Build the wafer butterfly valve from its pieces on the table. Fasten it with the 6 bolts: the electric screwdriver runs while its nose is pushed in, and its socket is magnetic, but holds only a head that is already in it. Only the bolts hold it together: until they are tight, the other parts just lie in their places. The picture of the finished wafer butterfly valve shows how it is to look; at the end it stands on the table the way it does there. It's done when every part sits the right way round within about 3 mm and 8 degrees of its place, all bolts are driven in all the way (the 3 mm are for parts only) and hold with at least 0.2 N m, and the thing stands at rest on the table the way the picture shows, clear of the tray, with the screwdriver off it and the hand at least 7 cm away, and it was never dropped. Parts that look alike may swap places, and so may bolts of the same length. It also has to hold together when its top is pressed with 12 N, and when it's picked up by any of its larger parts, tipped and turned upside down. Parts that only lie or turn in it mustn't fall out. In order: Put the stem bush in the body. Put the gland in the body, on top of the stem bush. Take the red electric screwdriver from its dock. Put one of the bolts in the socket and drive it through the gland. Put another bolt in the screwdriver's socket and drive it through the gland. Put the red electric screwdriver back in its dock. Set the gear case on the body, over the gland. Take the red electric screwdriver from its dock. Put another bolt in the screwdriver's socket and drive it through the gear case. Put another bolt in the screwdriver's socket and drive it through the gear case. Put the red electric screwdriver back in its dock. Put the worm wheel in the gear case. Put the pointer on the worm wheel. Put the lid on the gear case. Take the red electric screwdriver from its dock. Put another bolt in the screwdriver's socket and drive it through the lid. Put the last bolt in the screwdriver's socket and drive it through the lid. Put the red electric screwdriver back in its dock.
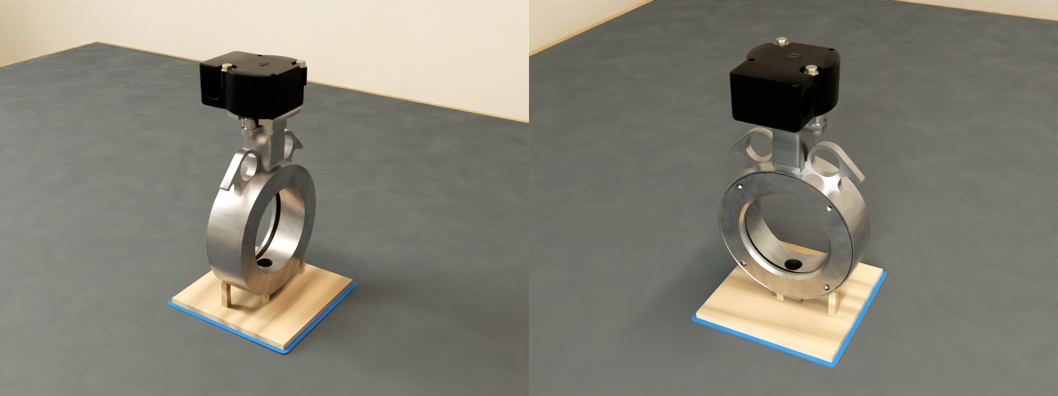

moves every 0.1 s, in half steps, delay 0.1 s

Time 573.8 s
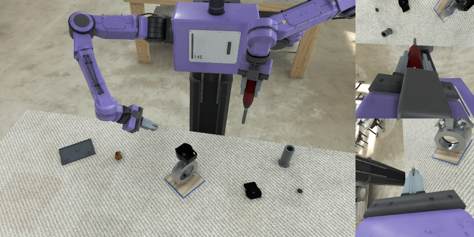C546 R474708442578562513487535407002e405630503 L553656433500600500407500536035e630595469

R643446477469484450500e514534444 L380436514499492502500
R640446475471486451500 L395444512499492502500e406468496
R634446475469488453500 L420456508
R630448477471490454500 L444468507
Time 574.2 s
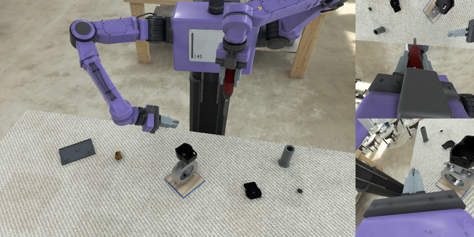C546 R495700439589543513503522403002e407634495 L535647435500600500405500532035e614587467

R625452480471492457500 L469480502
R622458483474494462500
R614464490479496469500
R606470496484496476500
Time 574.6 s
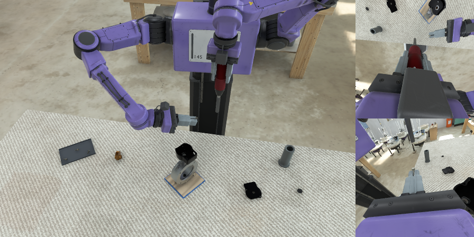C546 R513693436596525513512507401002e411639486 L530644436499600499405500531035e608586467

R591478501
R574484506
R556490506
R537496506
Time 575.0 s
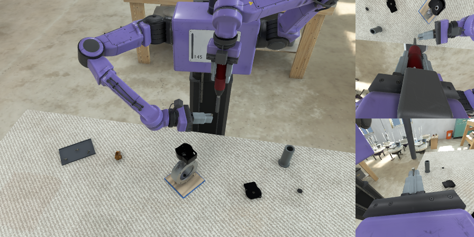C546 R527690436597518513513500401002e416643479 L530644436499600499405500531035e608586467

R523498504
hold
hold
hold
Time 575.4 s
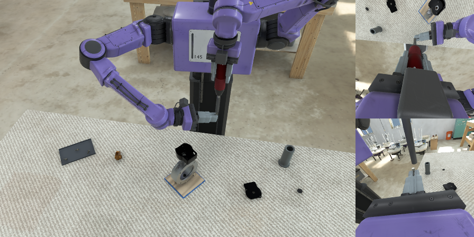C546 R530690437598518513513500401002e417643476 L530644436499600499405500531035e608586467

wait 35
L500498503
L502502504
L505508507
L505512510
L505514510
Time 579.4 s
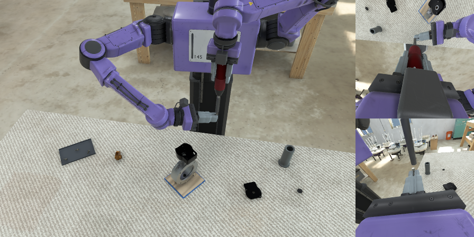C546 R530690437598518513513500401002e417643476 L530645436499600499405500531035e608586468

R500498500 L502512507
hold
hold
hold
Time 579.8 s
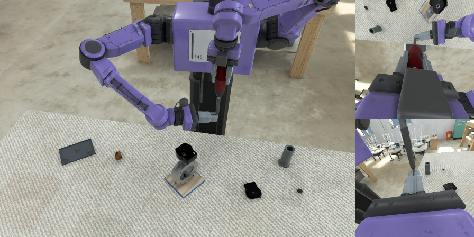C546 R530690437598518513513500401002e417643476 L531647437499600499405500531035e609586468

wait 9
L500500500
L500502500
hold
L499502502
L499502502
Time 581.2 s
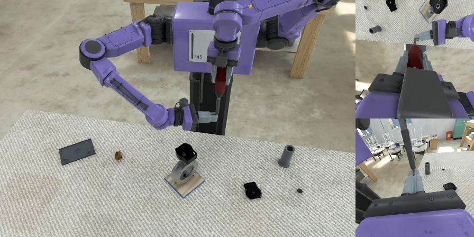C546 R530690437598518513513500401002e417643476 L531648437499600499405500531035e609586467

L499504502
L499506502
L500496500
L502496501
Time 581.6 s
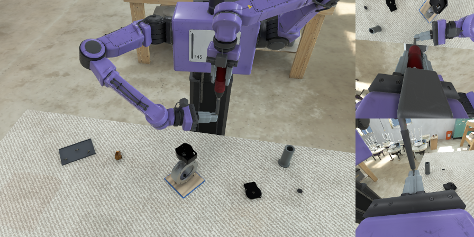C546 R530690437598518513513500401002e417643476 L530648437500600499405500531035e609586467

hold
hold
hold
hold
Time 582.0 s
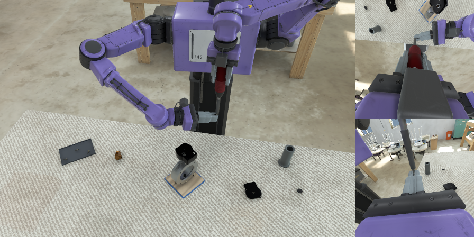C546 R530690437598518513513500401002e417643476 L531648437499600499405500531035e609586468

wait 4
L500500500501506498500
L498502499501516498500
L498502499501530498500
L500502500501542498500
L500500500500550500500
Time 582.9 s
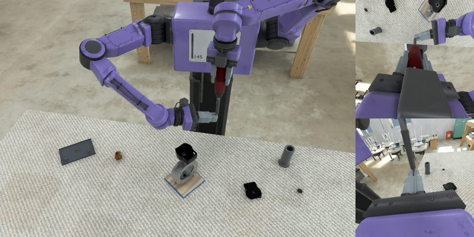C546 R530690437598518513513500401002e417643476 L530648437500600500407500537035e608587467

L502500501502556501500e511524472
L502500501500556500500
L502500501500558500500
L500500500500556500500
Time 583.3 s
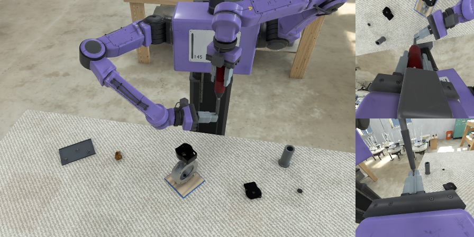C546 R530690437598518513513500401002e417643476 L530648437499600500420500560035e610589463

L500496500500556500500
L500496500501556498500e505522475
L502496501501558498500
L502496501500558500500
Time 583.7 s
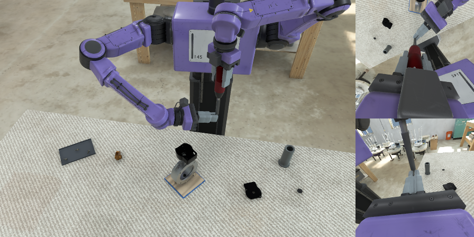C546 R530689437598518513513500401002e417643476 L531648437499600500440500580035e611592460

L500498500500558500500
L500496500500556500500
L500496500501556498500
L500496500498544499500e501518483
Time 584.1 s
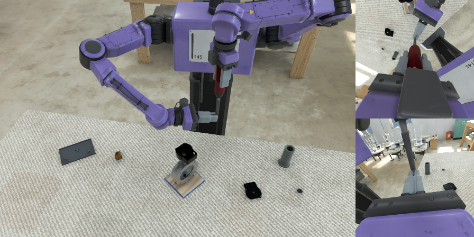C546 R530690437598518513513500401002e417643476 L531648437499600500466499594035e612596457

hold
hold
hold
hold
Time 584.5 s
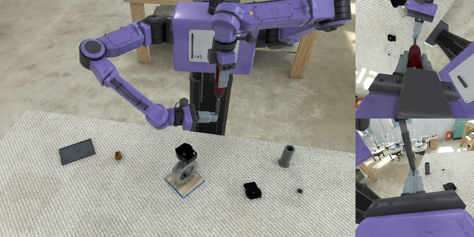C546 R530689436598518513513500401002e417643476 L531648437499600500485500599035e612598454

hold
hold
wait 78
R499502502500500500515
hold
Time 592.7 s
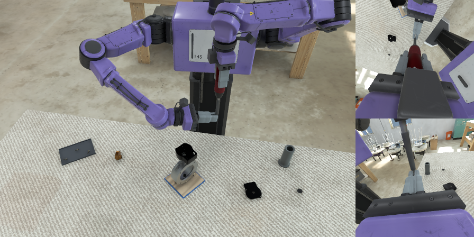C546 R530689436598518513513500401002e417643476 L531648437499600500485500599035e612598454

hold
hold
R498498499
R496498499
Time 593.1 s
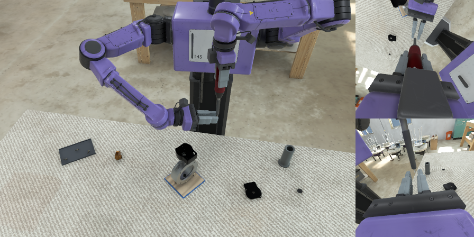C546 R530690437598518513513500401017e417643476 L531648437500600500485500599035e612598454

R481496497 L499494502
R464492496 L499490502
R437490494499500502500 L496484499500496500500
R411490493499500504500 L490478494500490500500
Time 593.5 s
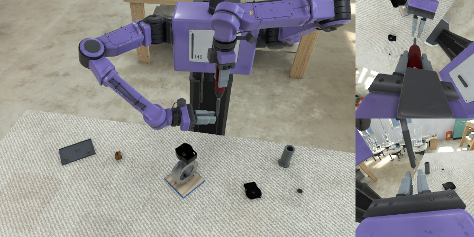C546 R527689436598518513513500401017e417643477 L531647437500600500485500599035e612598455

R389496494498500509500 L475482484500476500500
R374508500499498517500 L457492471500456500500
R367524505498498524500 L436510455500436500500
R362538508495498533500e466480571 L419526444500418500500e407492494
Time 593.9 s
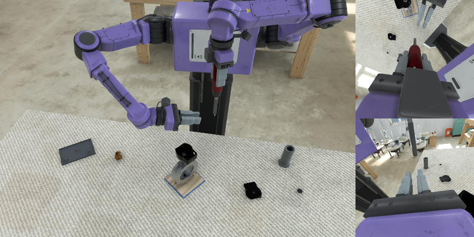C546 R512689435597522512513500401017e411640485 L527646434500600500472500596035e608596455

R361550512494498537500 L411536437499410502500
R361556512493500542500 L411540437499410502500
R361558515494498544492 L420538442499416502500
R359560514494498544500 L429534450499424502500
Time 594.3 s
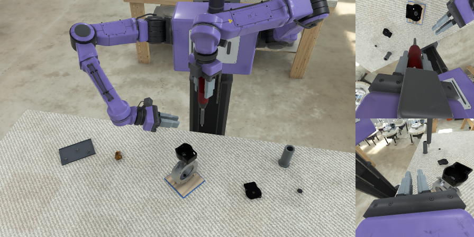C546 R491696437591540511513499401017e406637496 L514651425500600501434500575035e594595455

R358560515494498544500 L440530456499432502500
R354560517494498544500e483506559 L444528460499440502500e429520497
R353558519495498546500 L452526464499448502500
R350558519495498546500 L458526469499456502500
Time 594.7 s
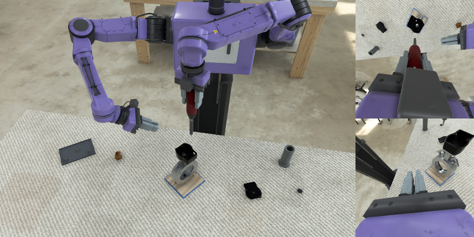C546 R468706439579561510514498401009e403637507 L504656418500600501411499545035e579598454

R349558516495500546500 L469522478500466500500
R349558516492500546500 L480520486500476500500
R348556518492498546500 L491514492
R347554519494498547500e493524542
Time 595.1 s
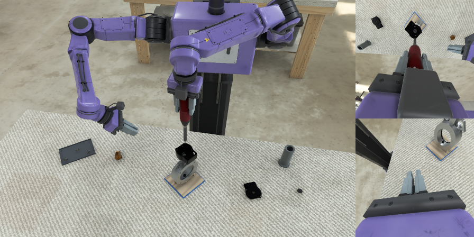C546 R449713441565575508514498401009e401638512 L500659415500600501405500532035e574600454

R347552519495498546500
R350548519495498546500 L500498500
R353548519495498546500
R353548519495498546500
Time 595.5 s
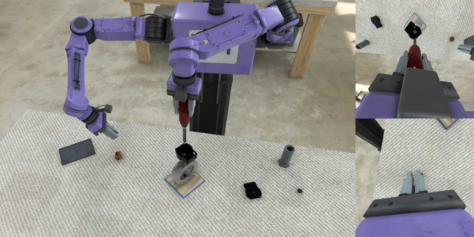C546 R427721444547588506515498401009e400642518 L500660414500600500405499530035e573601454

R353550519495498546500
R351550517495498546500
R350550519495498546500
R348550518494498547500
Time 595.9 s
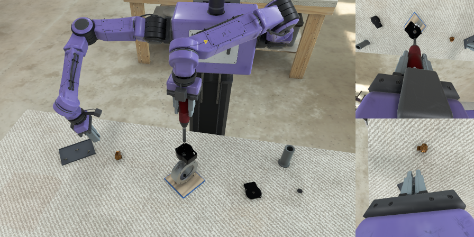C546 R405728446526596504516499401009e400644522 L499660414500600500405499530035e573601454

R352552516494498544500
R363554512493498542500
R384556509496498536500
R414554505497498529500
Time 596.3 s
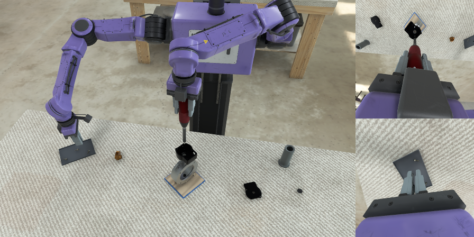C546 R384736448505600501517500401009e400645522 L499660414500600500405500530035e573601454

R444548504
R469540502
R484528500498500506500
hold
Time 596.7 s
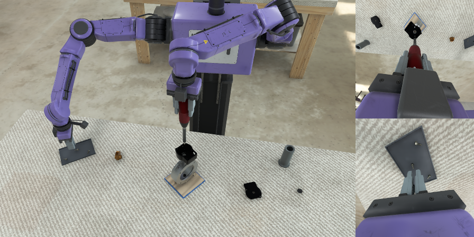C546 R375743449496600500518501402009e400643516 L499660414500600500405500530035e573601454

hold
hold
hold
hold
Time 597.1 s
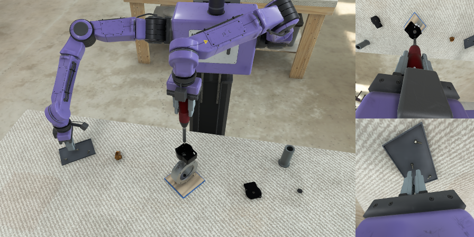C546 R375745449495600499517500402009e401643515 L499660414500600500405500530035e573601454

hold
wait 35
L500498500
L500500500
L501506498
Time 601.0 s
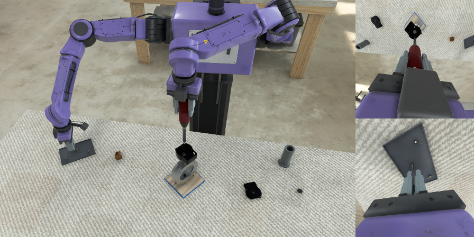C546 R375745449495600499517500402009e401643515 L499660414500600500405500530035e573601454

L501512498
L501518498
L501522498
L501524498
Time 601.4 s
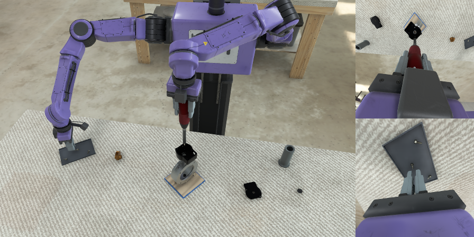C546 R375745449495600499517500402009e401643515 L499662414500600500405500530035e573601454

L500524500
L500520500
hold
L502506501
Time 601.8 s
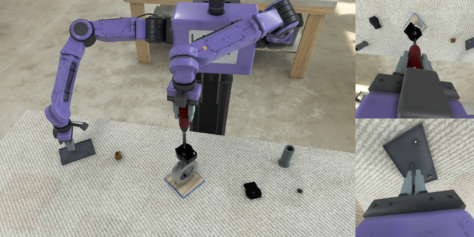C546 R375745449495600499517500402009e401643515 L499666414500600500405499530035e573602453

hold
hold
hold
hold
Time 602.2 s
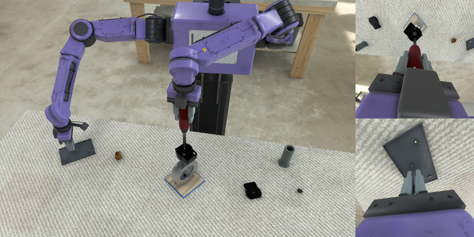C546 R375745449495600499517500402009e401643515 L499667414500600500405500530035e573602453

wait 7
L502500501
L502502501
hold
L502502501
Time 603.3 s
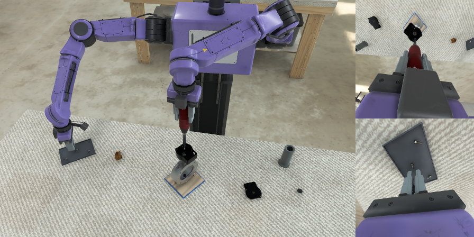C546 R375745449495600499517500402009e401643515 L500667414500600500405500530035e573602453

L502502501
L502504501
hold
L500504500
